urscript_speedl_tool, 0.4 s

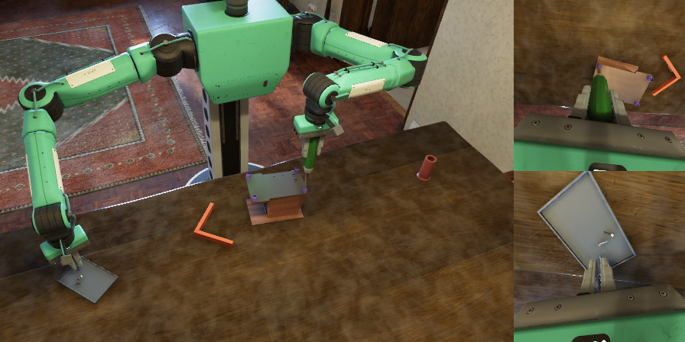R -502 1054 661, 1 100 1, -78 1 -63, 6. L 173 798 880, 0 100 1, -96 0 -27, 29. Camera 1096, 2 71 71, 100 -2 0

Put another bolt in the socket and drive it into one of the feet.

speedl(in_tool([0.000, 0.000, 0.000, 0.00, 0.00, 0.00]), a=5) # right
rq_move(237) # right
speedl(in_tool([0.000, 0.001, 0.006, 0.00, 0.00, 0.00]), a=5) # left
rq_move(252) # left
